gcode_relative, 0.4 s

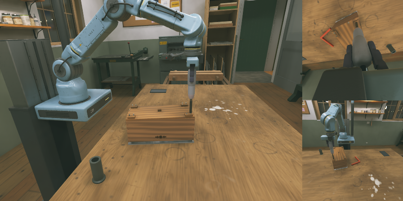R 686 -50 309, 0 0 -100, 0 -100 0, 34. Base. Camera 664 -782 479, -20 91 -35, 98 20 -5

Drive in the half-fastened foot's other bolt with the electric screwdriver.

G91 G1 X0.0 Y0.0 Z0.0 A0.0 B0.0 C0.0 S0.0
